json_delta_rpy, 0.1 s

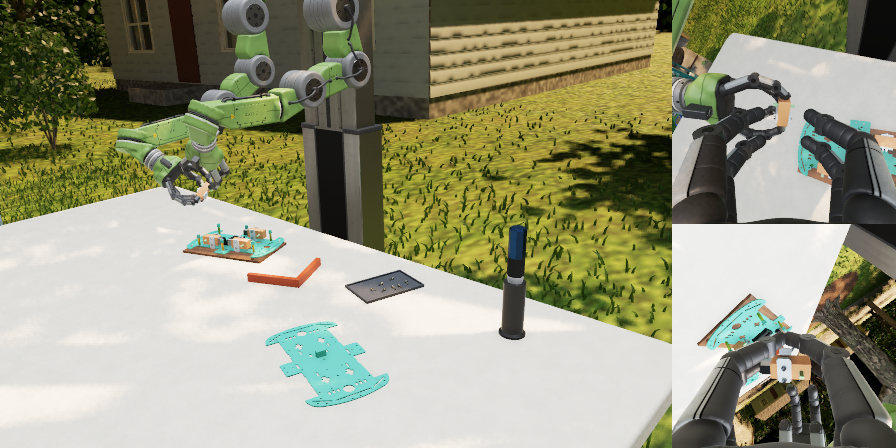R 416 -26 123, -38 71 -59, -84 -1 54, 0, tips 18 -4 146, 18 7 146, -18 37 146, -18 -37 146. L 431 40 190, -30 -64 -71, -50 74 -46, 42, tips 18 29 146, 18 -29 147, -18 -29 147, -18 29 147. Base. Camera 1167 1359 550, -64 -70 -33, -73 69 -5

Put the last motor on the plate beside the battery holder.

{"right": {"position": {"x": 1.2, "y": 1.8, "z": 0.9}, "rotation": {"roll": 2.2, "pitch": -1.7, "yaw": 2.3}}}
